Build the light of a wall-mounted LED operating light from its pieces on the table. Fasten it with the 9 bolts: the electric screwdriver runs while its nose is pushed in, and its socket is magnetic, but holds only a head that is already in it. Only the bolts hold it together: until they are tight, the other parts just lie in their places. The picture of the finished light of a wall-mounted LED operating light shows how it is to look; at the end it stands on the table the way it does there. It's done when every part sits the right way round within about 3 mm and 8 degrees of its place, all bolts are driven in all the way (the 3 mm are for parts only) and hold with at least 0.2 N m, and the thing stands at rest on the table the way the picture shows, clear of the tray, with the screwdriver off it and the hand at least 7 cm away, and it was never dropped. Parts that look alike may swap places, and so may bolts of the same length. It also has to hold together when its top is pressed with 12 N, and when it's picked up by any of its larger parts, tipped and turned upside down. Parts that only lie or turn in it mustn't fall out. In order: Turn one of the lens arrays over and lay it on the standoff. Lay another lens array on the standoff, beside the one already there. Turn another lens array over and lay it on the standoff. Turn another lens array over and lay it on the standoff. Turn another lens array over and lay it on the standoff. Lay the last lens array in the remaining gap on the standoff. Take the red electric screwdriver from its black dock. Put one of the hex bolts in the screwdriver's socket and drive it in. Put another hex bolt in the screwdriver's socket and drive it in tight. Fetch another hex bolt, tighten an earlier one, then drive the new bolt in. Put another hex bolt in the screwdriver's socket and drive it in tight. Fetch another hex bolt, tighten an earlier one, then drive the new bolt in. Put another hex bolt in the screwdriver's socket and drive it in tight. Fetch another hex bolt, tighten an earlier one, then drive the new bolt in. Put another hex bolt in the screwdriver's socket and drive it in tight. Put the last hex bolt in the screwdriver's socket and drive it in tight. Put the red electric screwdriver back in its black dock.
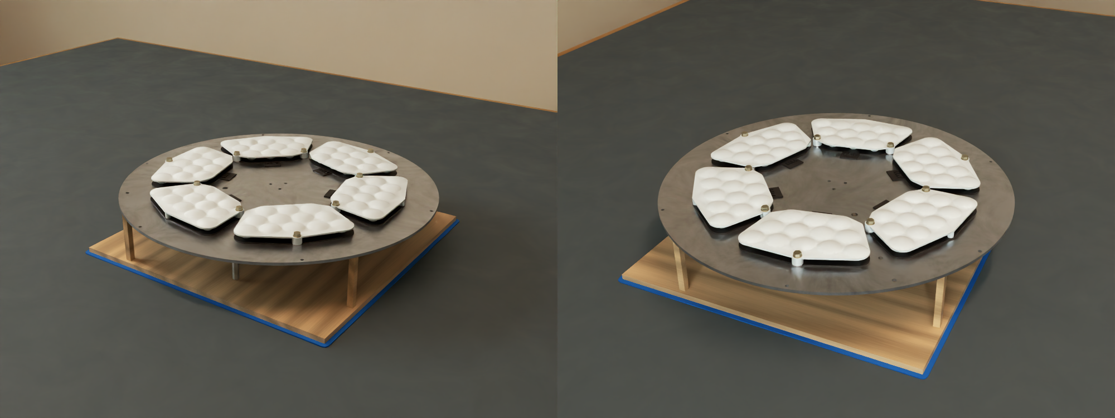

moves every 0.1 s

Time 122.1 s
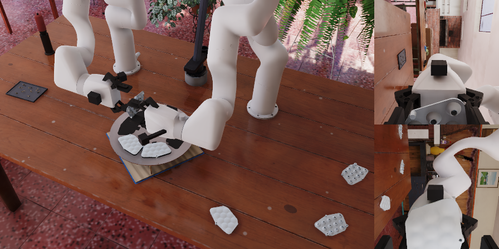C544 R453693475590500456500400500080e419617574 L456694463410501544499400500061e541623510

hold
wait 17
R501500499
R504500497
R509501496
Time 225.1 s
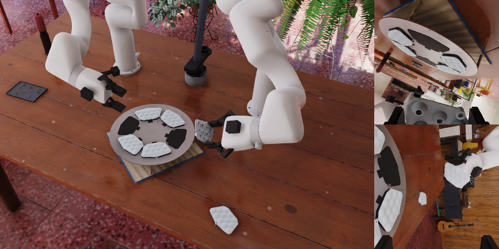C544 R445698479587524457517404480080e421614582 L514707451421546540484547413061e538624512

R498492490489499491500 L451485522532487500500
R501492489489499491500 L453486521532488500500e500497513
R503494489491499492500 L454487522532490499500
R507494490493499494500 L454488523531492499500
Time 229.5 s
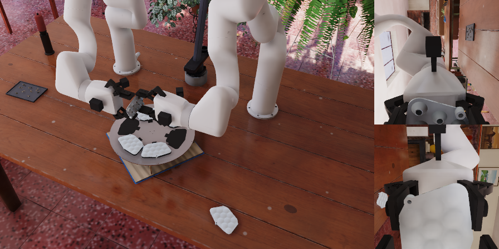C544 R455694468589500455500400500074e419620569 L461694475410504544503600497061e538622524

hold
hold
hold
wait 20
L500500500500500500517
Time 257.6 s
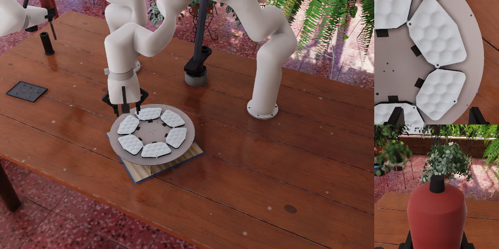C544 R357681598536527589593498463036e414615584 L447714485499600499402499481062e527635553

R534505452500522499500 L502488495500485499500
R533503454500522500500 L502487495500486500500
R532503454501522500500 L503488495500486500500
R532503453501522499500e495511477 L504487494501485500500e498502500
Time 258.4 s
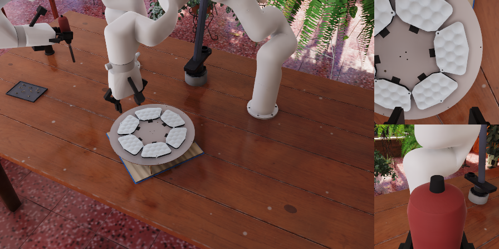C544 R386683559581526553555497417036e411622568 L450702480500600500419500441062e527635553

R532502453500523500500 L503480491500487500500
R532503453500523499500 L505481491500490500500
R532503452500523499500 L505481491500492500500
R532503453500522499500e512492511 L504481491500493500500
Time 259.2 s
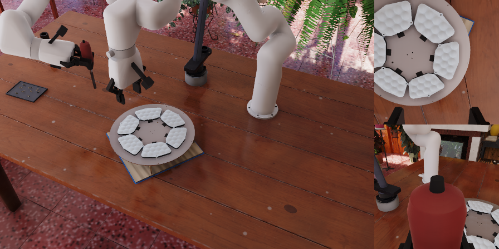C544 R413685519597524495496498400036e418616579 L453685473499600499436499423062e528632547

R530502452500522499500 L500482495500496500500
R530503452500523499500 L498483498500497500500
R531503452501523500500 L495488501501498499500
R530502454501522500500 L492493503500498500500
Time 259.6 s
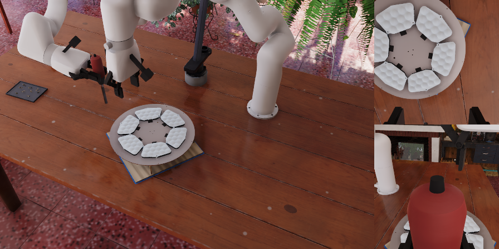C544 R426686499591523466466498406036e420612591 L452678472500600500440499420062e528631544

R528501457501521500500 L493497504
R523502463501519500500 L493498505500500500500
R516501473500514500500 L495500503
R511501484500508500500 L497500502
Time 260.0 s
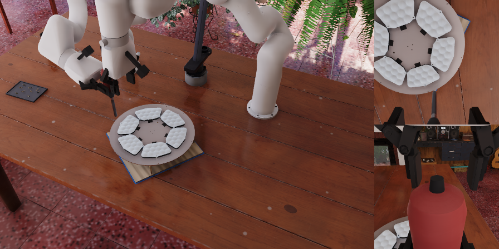C544 R437687483581522446444499417036e421612597 L449677473500600499441499419062e526632543

R505499491500505500500
hold
hold
hold
hold
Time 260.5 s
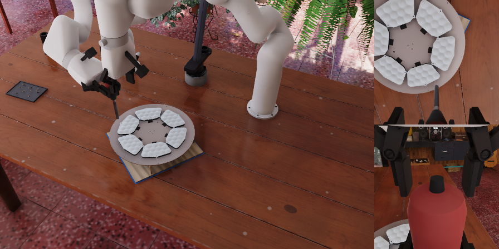C544 R438687481578523442441499419036e421612598 L449677473500600500441499420062e526632543

hold
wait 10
L495501504e495505501
L487501509499500499500
L480501515
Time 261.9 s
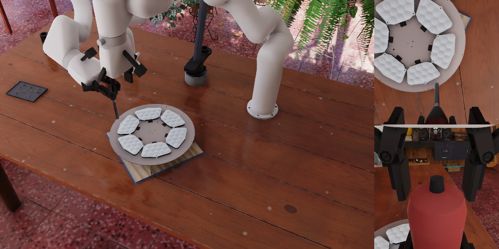C544 R438687481578523442441499419036e421612598 L446677475500600499440499420062e525634544

L476500518499500499500
L479500515499500499500
L484500512
L493499504
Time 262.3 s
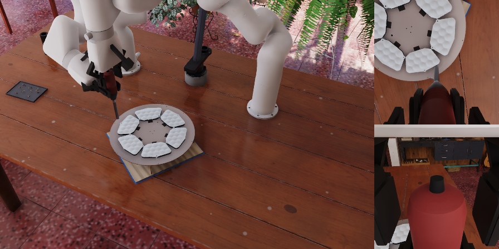C544 R438687481578523442441499419036e421612598 L438677482502600498440499420062e521637542

L497500502
hold
L500500500500500500460
R500500500 L500500500500500500460
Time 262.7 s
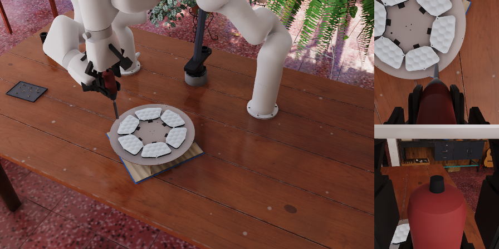C544 R438687481578523442441499419036e421612598 L437677482502600498441499420062e521637541

L500499500500500500460
L500500500500500500460
L500500500500500500460
L500500500500500500463
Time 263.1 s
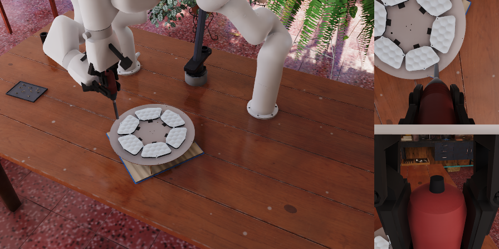C544 R438687481578523442441499419036e421612598 L437677482502600498441499420037e521637541

hold
hold
hold
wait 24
R500500500500500500526
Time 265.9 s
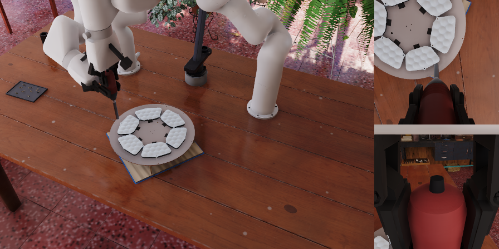C544 R438687481578523442441499419036e421612598 L437677482502600498441499420037e521637541

hold
hold
hold
hold
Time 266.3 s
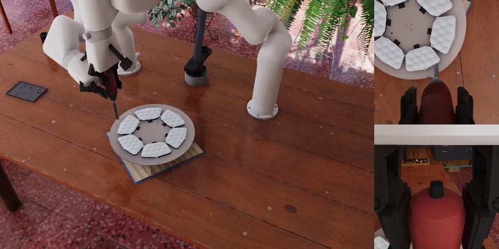C544 R438687481578522442441499419054e421612598 L437678482502600498441499420037e521637541

hold
hold
hold
hold
R495498503
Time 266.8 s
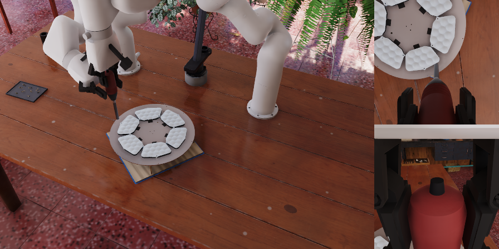C544 R438687481578523442441499419062e421612598 L437677482502600498441499420037e521637541

R489496508
R476494517500500501500
R467495526502500503500
R457501529504500507500
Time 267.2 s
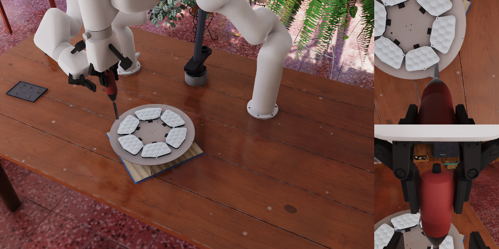C544 R426685489577526442440498420062e419612605 L437677482502600498441499420037e521637541

R458511529507499512460e495502520
R456518528509499515460
R457521526510499517460
R457523525510499518460
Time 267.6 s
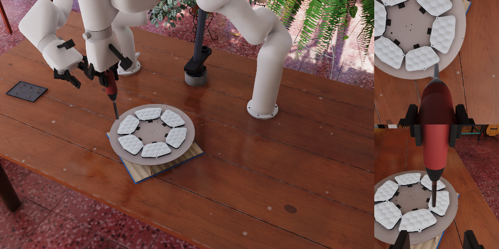C544 R408693501569549447442496419048e418612611 L437677482502600498441499420037e521637541

R455523525511499519460
R457523525511498519466
R456524526511498519500
R456524526512499519500
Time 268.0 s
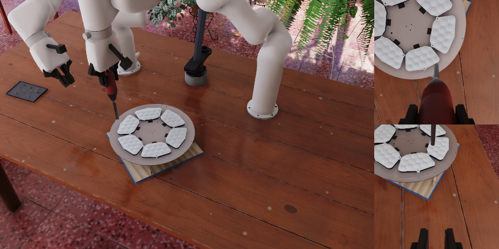C544 R389703512554573458445493417011e419612611 L437677482502600498441499420037e521637541

R455524526512499520500
R456523525512498520500
R457524526512498520500
R456524526512498519500
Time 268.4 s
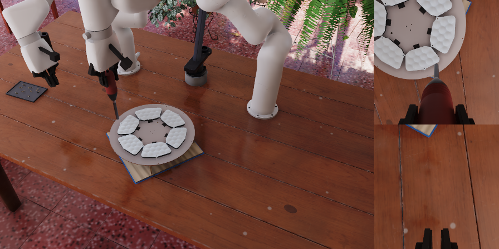C544 R371713523531591472449491415008e420612609 L437677482502600498441499420037e521637541

R455524526512498519500
R456524526512498519500
R456524527513499519500
R458524526513499518500
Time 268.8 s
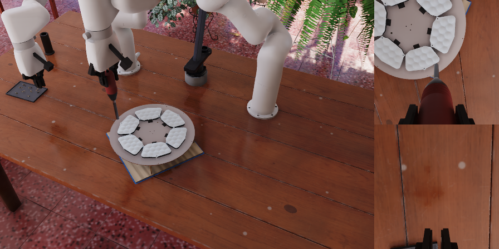C544 R354722533509599487452493412008e420612602 L437677482502600498441499420037e521637541

R457526526512498519500
R458528527512498519500
R459528526512498518500
R464527522511498516500
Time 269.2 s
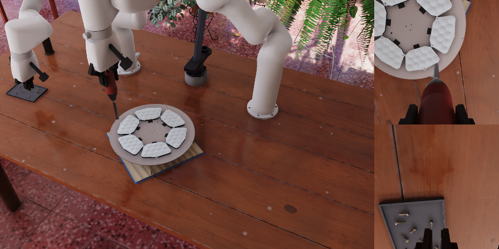C544 R334735545481598507456498410008e416613591 L437677482502600498441499420037e521637541

R467528520510499515500e489512459
R478523513506499510500
R488518506504499506500
R494510503
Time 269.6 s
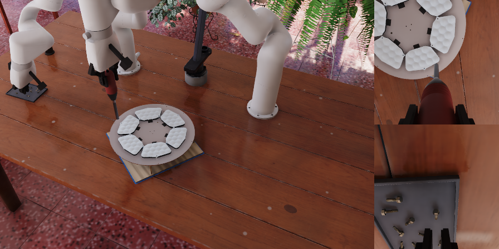C544 R326744550470594515458500409008e412618577 L437677482502600498441499420037e521637541

hold
hold
hold
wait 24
R500503500
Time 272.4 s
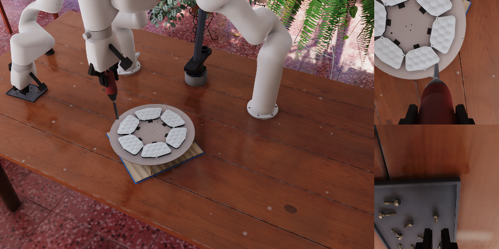C544 R326744550469594515458500409008e412618575 L437677482502600498441499420037e521637541

R500508500
R500510500
R500508501
R500504500
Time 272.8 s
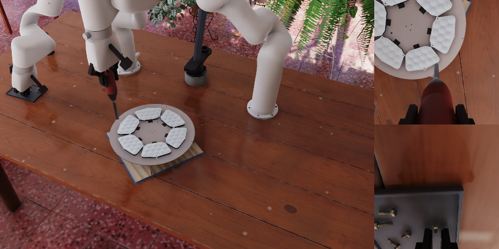C544 R326747550469594515458500409008e410620573 L437677482502600498441499420037e521637541

hold
R500502500
R500502501500500500492
hold
hold
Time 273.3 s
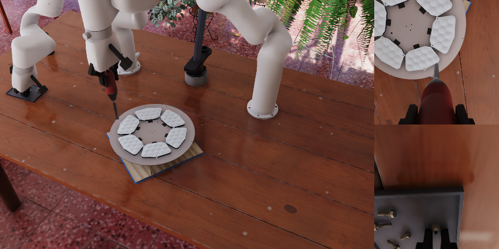C544 R326748551469594515458500409004e410620573 L437677482502600498441499420037e521637541

hold
R501502500
hold
hold
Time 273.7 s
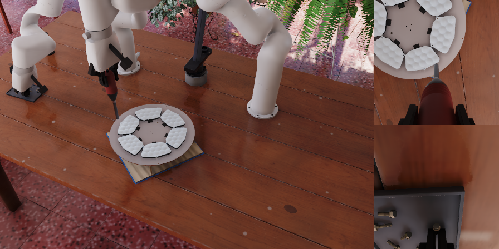C544 R326748551469594515457500410002e410620573 L437677482502600498441499420037e521637541

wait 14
R501499500
R501492500 L500498500
R506483497500499497500 L500496500
R519476489500498491500 L500494501500502500500
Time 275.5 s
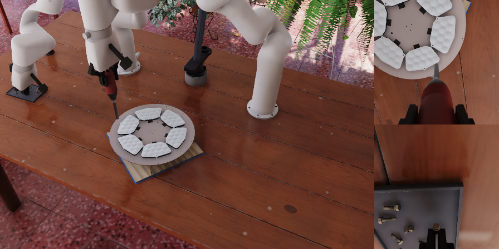C544 R327744550470594514458501409002e412618576 L437677482502600498441499420037e521637541

R532474483500496486500 L500492503500504500500
R539479480500495483500 L499492505501506500500
R543485479500495481500 L498493507501508500500
R545490477500495480500 L498495508500510500500
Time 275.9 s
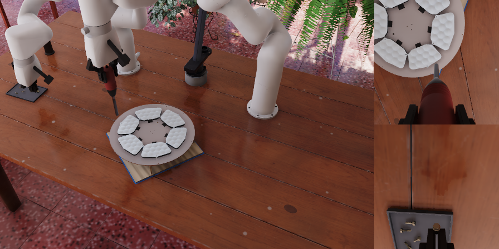C544 R343736543491599513465509407002e416614587 L436674484502600498434500425037e521636540

R547491475499494479500 L497496510500512501500
R548494474499494479500 L496497511501513500500
R548495475498495480500 L496498510501513500500
R550496475498495479500 L496498510500513500500
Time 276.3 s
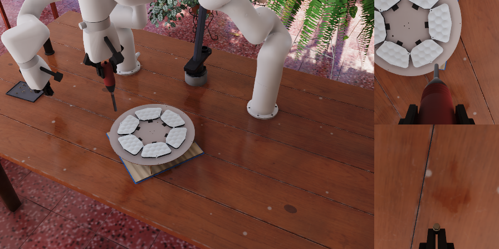C544 R363733532519598512477516404002e417614586 L435673488501600499421500439037e522635541

R547495477497495479500 L497499510500512500500
R549495476496494479500 L497500510501512500500e501500505
R548494476496495480500 L497499510501513501500
R548494475496495480500 L498499509501513500500
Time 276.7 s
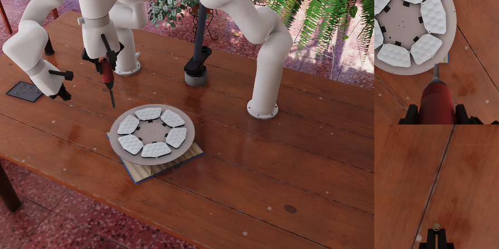C544 R380731524542590510488516402002e417615581 L434673492500600499412500453037e523635542

R549493475495495479500 L498499510500513500500
R547493475495496479500 L497499510500512500500
R547493475495497479500 L496499510501512501500
R548494475494497479500 L497500509501512500500
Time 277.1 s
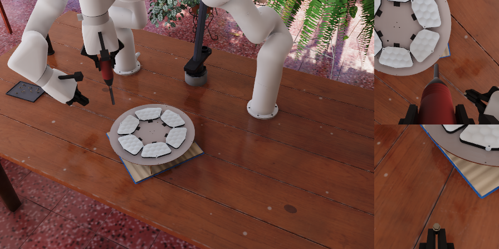C544 R403727512568573508500511401002e415618573 L432673497500600500404500472037e524634543

R546494477493497480500 L497500509500511500500
R541494479494497482500 L497500508500510500500
R532495483495498485500e500509483 L498500507500508501500
R523497487497500489500 L499500506500507501500
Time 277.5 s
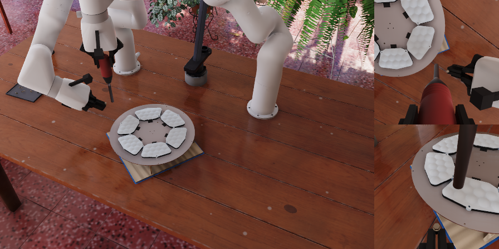C544 R420725503584554506507502400002e414622566 L431674500500600500401500487037e524634543

R515500492498500494500 L499500505500506500500
L499501502
R502500500500500499500 L499502501500502500500
L500502501
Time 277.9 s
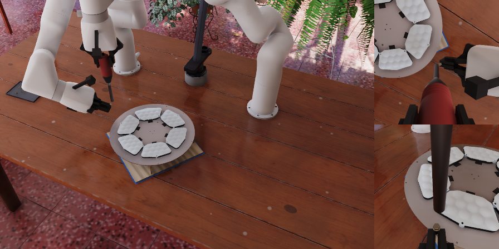C544 R424725501587550506507500400002e415623564 L431675501500600500400500493037e525634544

L500501501
hold
hold
hold
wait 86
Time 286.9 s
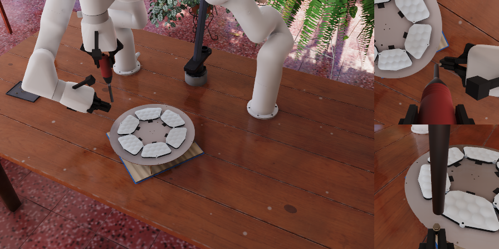C544 R424725501587549506507500400002e415623564 L431675502500600500400500494037e525634544

L498500500500506500500
L496502501500514500500
L495503501500517500500
L495502500500517500500e496504499
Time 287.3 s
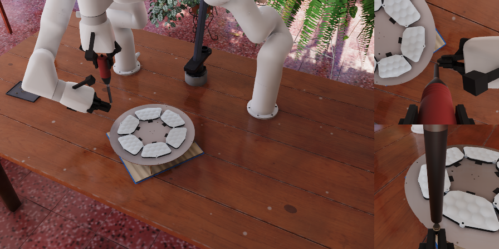C544 R424725501587550506507500400002e415623564 L429676502500600500401500513037e524634543

L497501499500512500500
L499501500500505500500
L500501500
L500501501
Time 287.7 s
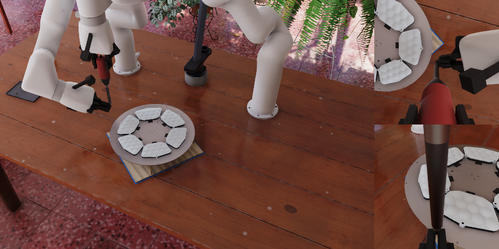C544 R424725501587549506507500400002e415623564 L428677502500600500402500521037e523635543

L500501501
hold
L500500501
L500501500
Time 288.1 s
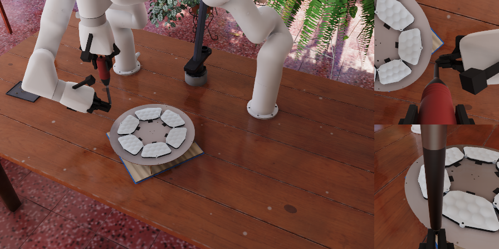C544 R424725501587549506507500400002e415623564 L428678502500600500402500521037e523635544

hold
L500500499
L500500500
L500501500
hold
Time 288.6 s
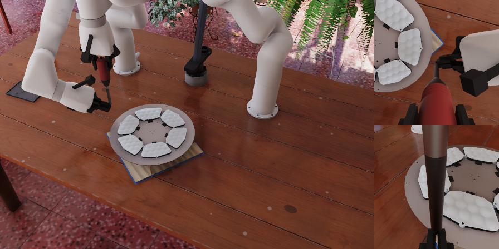C544 R424725501587550506506500400002e415623564 L428679502500600500402500521037e524635544

hold
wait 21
R500500500500500500514
R500500500500500500505
hold
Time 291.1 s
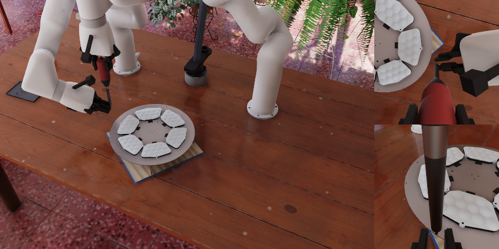C544 R424725501587550506507500400020e415623564 L428679502500600500402500521037e524635544

hold
hold
hold
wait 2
R497500500 L503498499
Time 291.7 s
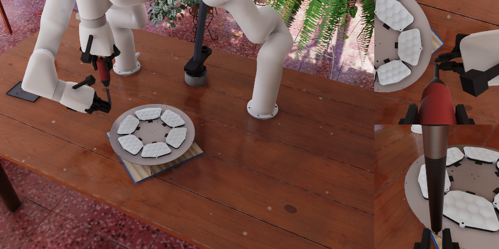C544 R424725501587550506507500400011e415623564 L428679502500600500402500521037e524635544

R490500499 L508497498
R479501502504502501500 L515497491
R468502511513508504500 L522502477
R462504519522514507503 L526507464
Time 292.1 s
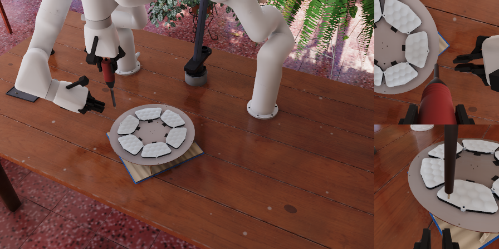C544 R416725503586551506502508400011e412624563 L434679497500600500402500521037e528631545

R460505523527517509500 L527511460
R464506524528518510500 L524512464e506494496
R463506526528520511495 L522516466
R465505526527521510500 L517515472500500500500
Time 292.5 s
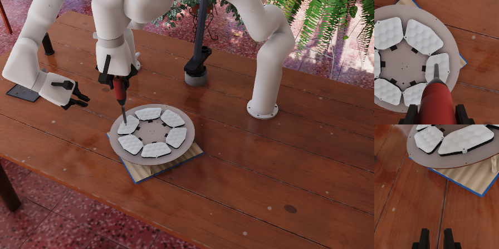C544 R399727514579561506471545416014e411623566 L445685481500600500402500521037e531628544

R467504524526521510500 L509513485
R467504524526522510500 L503510496
R465504525525523510500
R466505525524523510500
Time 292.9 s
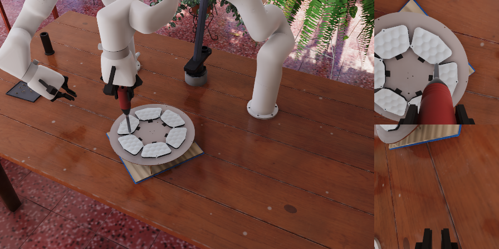C544 R385729524571570505440565453009e411622569 L448690477500600501402500521037e531628543

R466505526523524510500 L500498500
R466505526523525510500
R465504525522525510500 L500499500
R465504524521526510500
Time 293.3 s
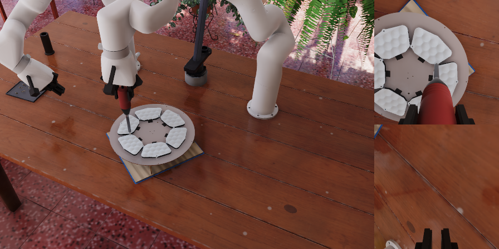C544 R370731535562578506422562501009e410621569 L448689477500600500402500521037e531628543

R465504524520527511500
R467505523520527510500e500504493
R467506524519528510500
R466506525517528510500
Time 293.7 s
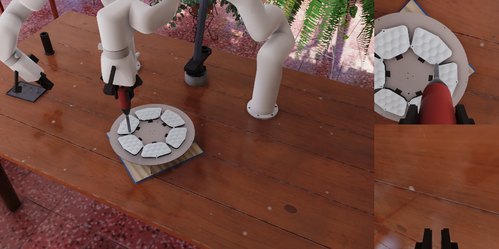C544 R355733546552585506425543550009e409623567 L448689477500600500402500521037e531628543

R465506525517529510500
R465507525516530511500
R466508524515529511500
R467511525514529510500
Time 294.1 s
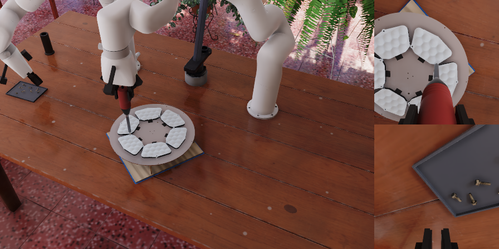C544 R342736555543590506447520582009e406626563 L448689477500600500402500521037e531628543

R470516523512527509500
R475517519508522508500
R487515509504512505500
R495512503502505502500
